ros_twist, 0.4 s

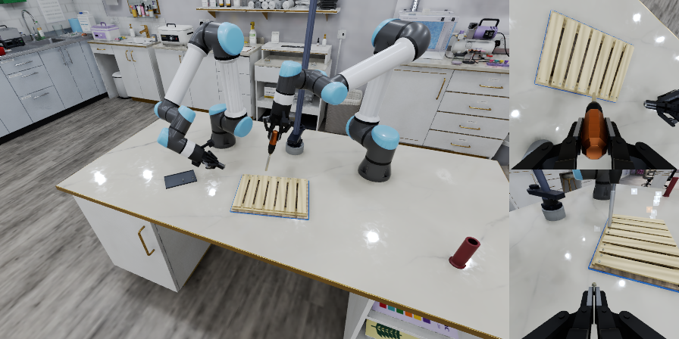R 374 -262 84, -38 68 -63, 87 50 0, 2. L 289 -22 248, 11 -17 -98, 49 -85 20, 29. Camera 1223 292 805, -73 -32 -60, -39 92 -3

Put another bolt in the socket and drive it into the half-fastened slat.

right_twist: {linear: {x: 0.000, y: 0.000, z: 0.000}, angular: {x: 0.00, y: 0.00, z: 0.00}}
right_gripper: {position: 0.001}
left_twist: {linear: {x: 0.020, y: -0.210, z: 0.043}, angular: {x: -0.46, y: -0.27, z: 0.01}}
left_gripper: {position: 0.010}
